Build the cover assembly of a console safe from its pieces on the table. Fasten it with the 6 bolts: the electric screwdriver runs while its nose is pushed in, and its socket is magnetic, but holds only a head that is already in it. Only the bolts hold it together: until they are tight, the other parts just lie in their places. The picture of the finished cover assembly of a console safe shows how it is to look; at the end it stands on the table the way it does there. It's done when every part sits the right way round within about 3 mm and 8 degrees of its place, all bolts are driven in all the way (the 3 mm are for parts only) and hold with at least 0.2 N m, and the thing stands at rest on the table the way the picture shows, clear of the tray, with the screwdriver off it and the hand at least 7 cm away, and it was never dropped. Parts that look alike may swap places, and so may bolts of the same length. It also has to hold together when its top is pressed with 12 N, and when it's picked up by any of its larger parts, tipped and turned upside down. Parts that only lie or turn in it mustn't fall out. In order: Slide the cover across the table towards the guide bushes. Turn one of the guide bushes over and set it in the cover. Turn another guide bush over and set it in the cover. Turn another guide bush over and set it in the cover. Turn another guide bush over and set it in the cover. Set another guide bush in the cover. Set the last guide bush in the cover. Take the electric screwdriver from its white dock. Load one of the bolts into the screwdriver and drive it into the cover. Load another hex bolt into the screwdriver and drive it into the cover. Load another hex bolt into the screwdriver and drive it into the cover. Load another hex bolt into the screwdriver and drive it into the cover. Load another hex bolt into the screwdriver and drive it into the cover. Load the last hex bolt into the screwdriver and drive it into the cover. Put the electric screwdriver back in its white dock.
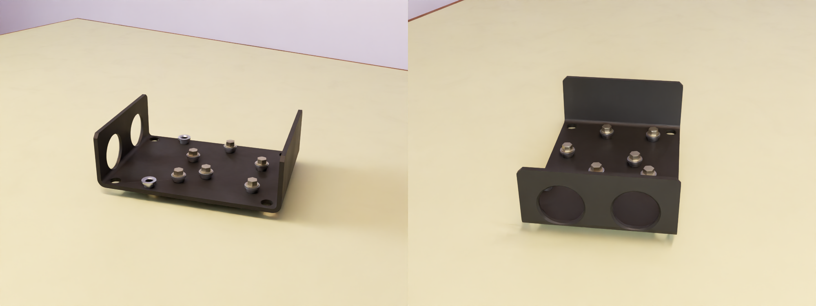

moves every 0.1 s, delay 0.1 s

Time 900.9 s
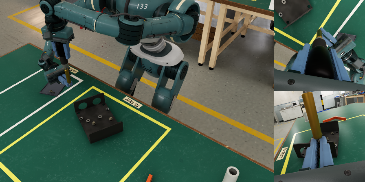C540 R428683479568498427427505432005e393661593 L423650483496600496405498530036e493605453

hold
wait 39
R500500500500500500519
hold
hold
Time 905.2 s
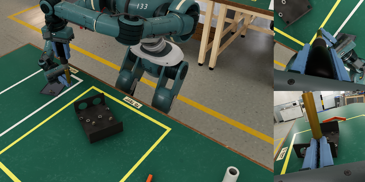C540 R428683479568498427427505432011e393661593 L423650483496600495405498530036e493605453

hold
hold
L500497500
L500494500
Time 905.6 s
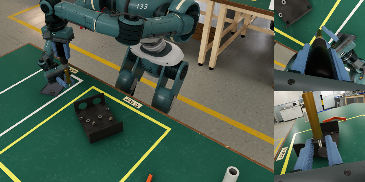C540 R428683479568498427427505432024e393661593 L423650483496600495405498530036e493605453

L501490500
L503486498
R499501501503500499500 L507485494
R498501502506501498506 L513488489
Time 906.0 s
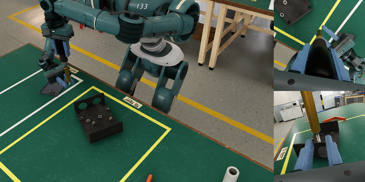C540 R428683479568499427427506432024e393660593 L424645482496600495405498530036e495603453

R496501503512501496500 L521494483
R495503503519502494500 L528500477
R493503503526503492500 L533505474
R492504505531505490500 L535507472
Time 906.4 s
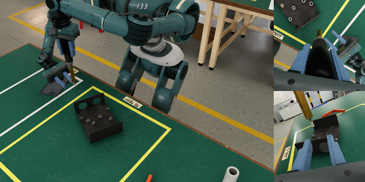C540 R426684479567510426427526437030e390653594 L434644474496600495405497530036e506603443

R490504507533507489500 L535508472
R489505507533509489500 L534509472
R488505507533512489500 L531512476
R489505507533514490500 L526515481
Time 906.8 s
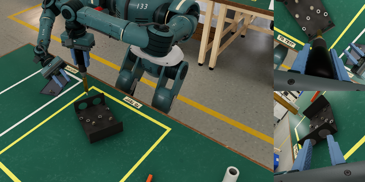C540 R421688481562536430428562468030e386641594 L449648462496600495405497530036e521608433

R489505507532515491500e493473494 L519519487
R490504507531517491500 L513522492e515510493
R489504507530519492500 L507524496
R490504507530521493500 L502525498
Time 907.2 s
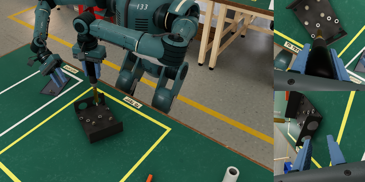C540 R415692484552560439436575518030e383629591 L456657457496600495405498530036e528612430

R489505507529523494500 L500523500
R488503507528524496500 L500517500
R488502508526525497500 L500510500
R488503508525527498500 L501504500
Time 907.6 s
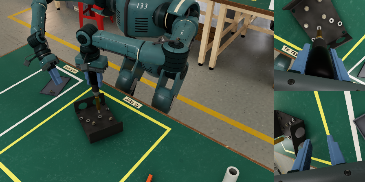C540 R408695488538580453456560567030e382621586 L457667457496600495405498530036e529617429

R488503508524528499500 L501501500
R488503508523528501500 L500501500
R488502508521529503500
R488502508520531504500 L499500500
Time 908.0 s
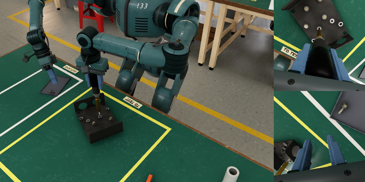C540 R402698493522593471491531595030e382615579 L457668457496600495405498530036e529617429

R489502508518531506500
R489502508517529507500
R490505507514525506500
R493509506510521505500e500505486
